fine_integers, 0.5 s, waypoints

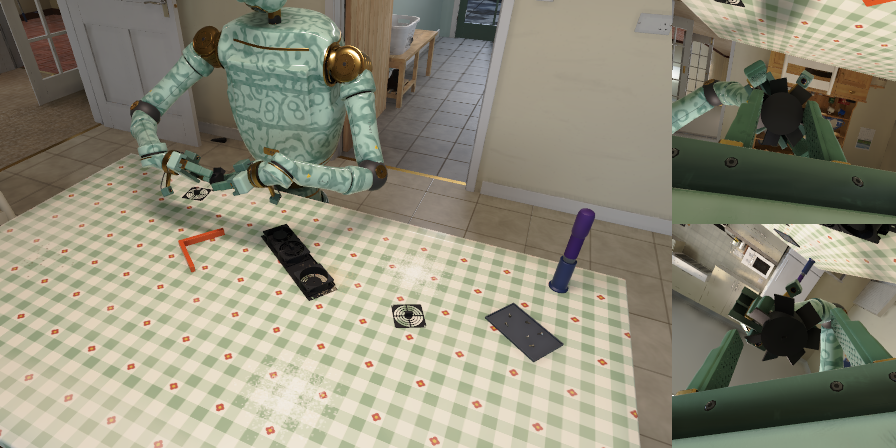R 443 2 189, -1 99 -13, -68 -11 -72, 88. L 442 23 183, 1 -92 -39, 100 1 0, 41. Base. Camera 1301 755 821, -74 -34 -58, -42 91 1
44262,204,18940,-16222,6257,5676,8836,44210,2255,18336,14814,15075,-9885,4080,0,0,0

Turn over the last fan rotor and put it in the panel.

44378,-14072,16310,-20934,8017,4213,8836,45752,10703,16173,15255,18703,-8516,3493,9,0,0
